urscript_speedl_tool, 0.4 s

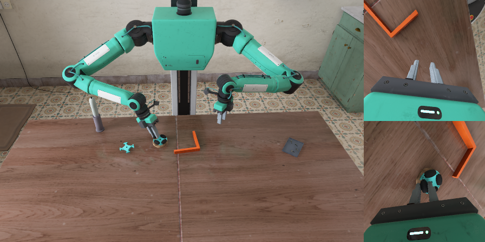R -142 954 993, 39 90 -21, 73 -44 -53, 19. L 196 853 1002, 0 100 0, 59 0 81, 31. Base. Camera 989, 0 65 76, 100 0 0

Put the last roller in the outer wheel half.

speedl(in_tool([-0.001, -0.002, 0.007, 0.00, 0.00, 0.00]), a=5) # right
rq_move(233) # right
speedl(in_tool([0.000, 0.000, 0.000, 0.00, 0.00, 0.00]), a=5) # left
rq_move(184) # left
set_base([0.000, 0.000, 0.000])
